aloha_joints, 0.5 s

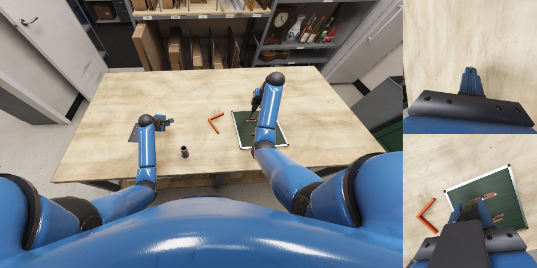R joints 16 35 87 2 -102 -5, 662 -370 179, 34 -6 -94, -17 -99 1, 37. L joints 3 11 98 16 -78 77, 615 188 64, 52 -24 -82, -83 10 -55, 2. Torso joints 623. Base. Camera 97 -3 773, 52 -3 -86, -6 -100 0
[0.060, 0.199, 1.707, 0.282, -1.360, 1.352, 0.02, 0.271, 0.610, 1.521, 0.033, -1.783, -0.090, 0.40, 0.623, 0.000, 0.000, 0.000]

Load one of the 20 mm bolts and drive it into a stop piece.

[-0.107, 0.133, 1.756, 0.439, -1.257, 1.470, 0.00, 0.272, 0.608, 1.514, 0.036, -1.776, -0.090, 0.29, 0.623, 0.000, 0.000, 0.000]
